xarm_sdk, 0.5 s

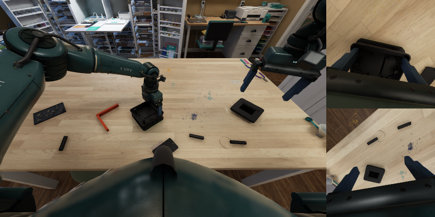R 390 -319 1040, 0 1 -100, 35 94 0, 110. L 525 54 821, 0 -1 -100, -78 -62 1, 103. Base. Head 0 48. Camera 108 0 1273, 67 0 -74, 0 -100 0
right.set_servo_cartesian([389.8, -319.1, 1039.6, 179.8, -0.2, 159.8])
right.set_gripper_position(850)
left.set_servo_cartesian([524.9, 53.6, 820.5, 179.7, -0.1, -51.6])
left.set_gripper_position(794)
base.move(0.0, 0.0, 0.0)
head.move(0.1, 48.1)

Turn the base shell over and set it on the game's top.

right.set_servo_cartesian([389.7, -319.2, 1039.6, 179.8, -0.2, 159.8])
left.set_servo_cartesian([519.3, 55.0, 873.3, 179.7, -0.2, -57.1])
left.set_gripper_position(478)
head.move(0.2, 48.1)
